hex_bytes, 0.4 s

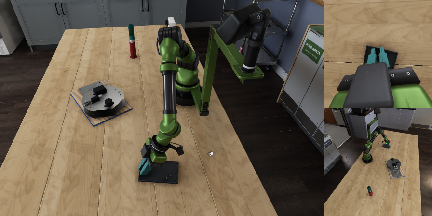R -71 744 507, -45 88 -14, -31 0 95, 13. Camera 765, 0 65 76, 100 0 0

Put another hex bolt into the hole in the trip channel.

800800800800800800FFF
